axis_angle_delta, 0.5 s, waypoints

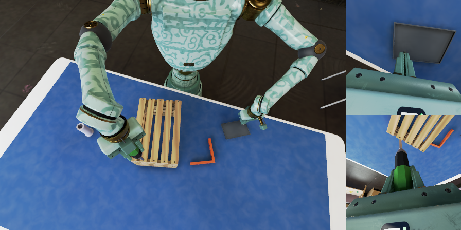R 672 -192 390, 23 19 -95, -64 77 0, 34. L 413 329 40, 2 0 -100, 13 -99 0, 2. Base. Camera 766 -79 910, -40 0 -92, -4 100 2

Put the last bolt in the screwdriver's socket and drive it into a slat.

right position: 0.0 0.0 0.1; gripper: 2.4
left position: 1.6 -2.7 4.9; rotation: -0.05 -0.43 -0.90 31.3; gripper: 0.0
base: 0.0 0.0 0.0
